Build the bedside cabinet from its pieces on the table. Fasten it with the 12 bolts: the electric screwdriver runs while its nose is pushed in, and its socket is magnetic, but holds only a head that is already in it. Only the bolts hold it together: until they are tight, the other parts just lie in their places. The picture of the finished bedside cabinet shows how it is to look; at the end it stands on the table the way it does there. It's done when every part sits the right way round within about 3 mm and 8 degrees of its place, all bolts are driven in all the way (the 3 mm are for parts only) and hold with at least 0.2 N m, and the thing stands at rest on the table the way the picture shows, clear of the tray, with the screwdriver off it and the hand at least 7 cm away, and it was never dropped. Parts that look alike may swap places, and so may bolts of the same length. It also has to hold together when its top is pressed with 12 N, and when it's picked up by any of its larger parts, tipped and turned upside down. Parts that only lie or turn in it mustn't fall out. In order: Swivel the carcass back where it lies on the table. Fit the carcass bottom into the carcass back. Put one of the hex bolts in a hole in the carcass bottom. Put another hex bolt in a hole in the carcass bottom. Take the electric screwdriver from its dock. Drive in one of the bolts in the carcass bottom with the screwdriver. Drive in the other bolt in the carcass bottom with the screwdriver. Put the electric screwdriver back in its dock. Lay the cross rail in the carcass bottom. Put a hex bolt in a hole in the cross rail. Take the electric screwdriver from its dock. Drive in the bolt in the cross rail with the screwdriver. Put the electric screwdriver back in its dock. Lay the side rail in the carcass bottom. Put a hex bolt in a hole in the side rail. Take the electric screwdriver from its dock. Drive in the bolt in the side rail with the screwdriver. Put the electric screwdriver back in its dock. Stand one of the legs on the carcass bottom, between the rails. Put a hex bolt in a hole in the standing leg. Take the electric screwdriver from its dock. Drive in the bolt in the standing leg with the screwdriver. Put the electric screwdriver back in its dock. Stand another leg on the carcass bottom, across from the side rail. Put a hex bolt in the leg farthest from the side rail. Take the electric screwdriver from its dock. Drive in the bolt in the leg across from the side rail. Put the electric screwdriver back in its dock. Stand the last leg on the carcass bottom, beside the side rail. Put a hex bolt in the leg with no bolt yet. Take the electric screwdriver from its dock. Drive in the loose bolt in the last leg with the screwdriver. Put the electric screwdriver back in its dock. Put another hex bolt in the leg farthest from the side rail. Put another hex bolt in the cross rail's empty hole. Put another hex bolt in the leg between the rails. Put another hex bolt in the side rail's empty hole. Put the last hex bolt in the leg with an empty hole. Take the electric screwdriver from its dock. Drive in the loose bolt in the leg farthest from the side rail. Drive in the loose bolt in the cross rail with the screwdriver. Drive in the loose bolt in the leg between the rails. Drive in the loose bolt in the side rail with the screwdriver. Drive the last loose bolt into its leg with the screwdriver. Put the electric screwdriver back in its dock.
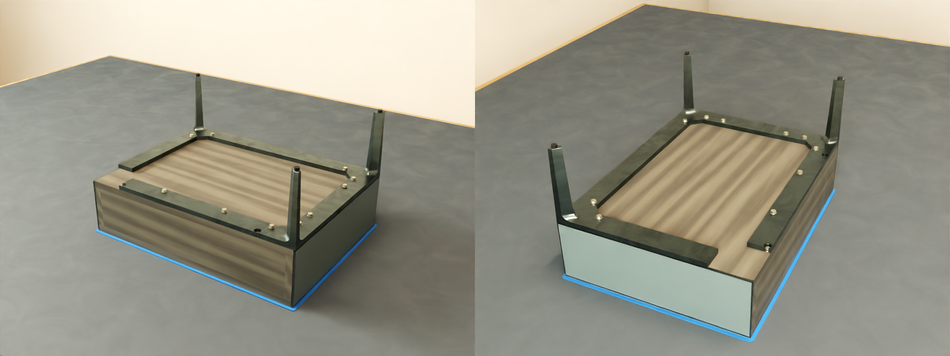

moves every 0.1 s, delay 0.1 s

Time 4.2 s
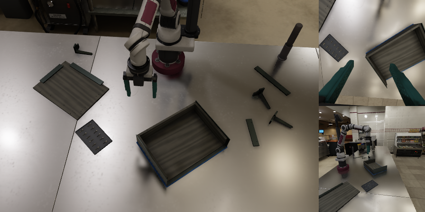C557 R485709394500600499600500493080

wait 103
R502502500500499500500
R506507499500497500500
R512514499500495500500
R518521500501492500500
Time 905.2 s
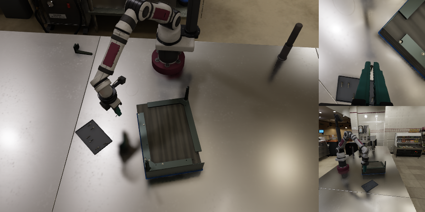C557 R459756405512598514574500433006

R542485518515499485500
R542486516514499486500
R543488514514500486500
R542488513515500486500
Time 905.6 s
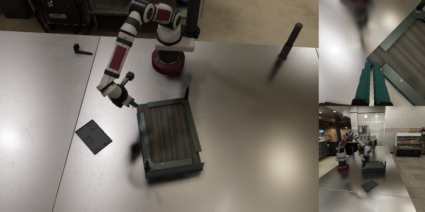C557 R479749412531588535576499434006

R541487513515500486500
R540487512514501486500
R540488510514502486500
R539492508515502486500
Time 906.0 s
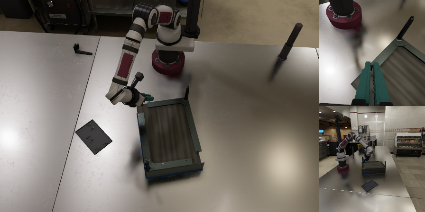C557 R496744417547572551575498434006

R539495507515502486500
R537500505514503486500
R535505504513503487500
R530511503512503489500
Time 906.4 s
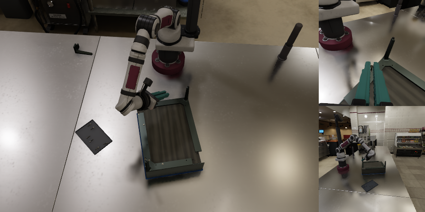C557 R510742420558553561573498432006

R525515502510503491500
R518516500507502494500
R512514499504502496500
R506510499
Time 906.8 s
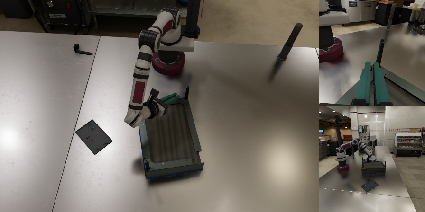C557 R521748421567535566571499429006

R503507499
R501504500500500500500
hold
hold
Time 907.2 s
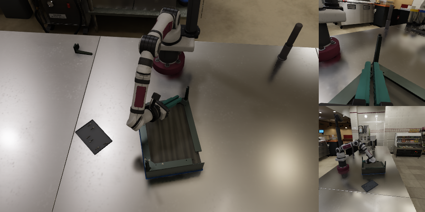C557 R522751421568534566570499428006

hold
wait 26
R501502499
R501503499
R501503500
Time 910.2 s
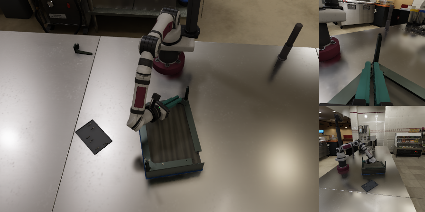C557 R522752420567534566570499429006

R501504501
R501504501
R501503500
R501502499
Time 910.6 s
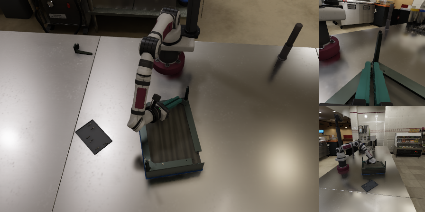C557 R523753421568534566570499429006

hold
R500501500
hold
hold
R500501500
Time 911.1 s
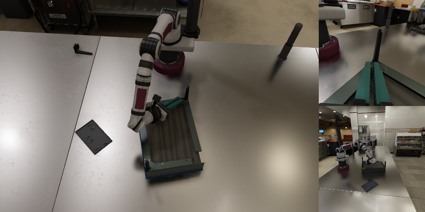C557 R523754420568534566570499429006

R500502500
R500503500
R500504500
R500504500
